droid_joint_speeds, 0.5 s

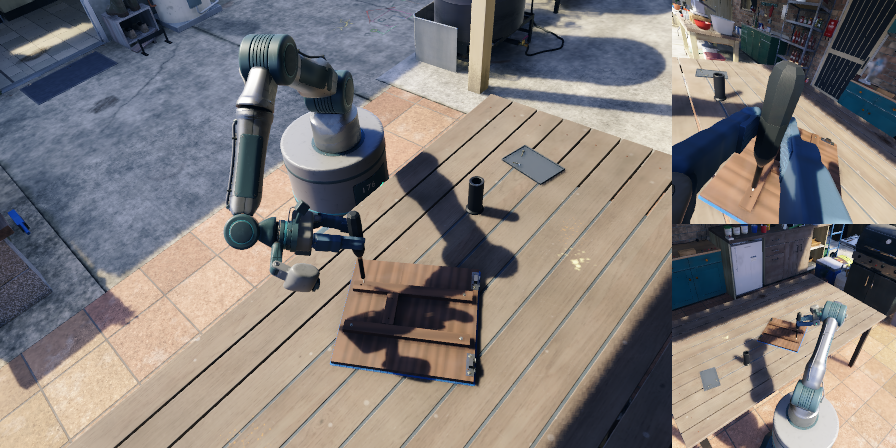R joints 60 42 89 66 91 46, 497 -360 966, 66 70 -29, 73 -69 -1, 29. Torso joints 58. Base. Camera 1053 -800 1770, -57 40 -72, 69 71 -15

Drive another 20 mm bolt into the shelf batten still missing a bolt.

[0.02, 0.02, -0.01, -0.02, 0.01, -0.01, 1.00, 0.000, 0.000, 0.000, 0.000]
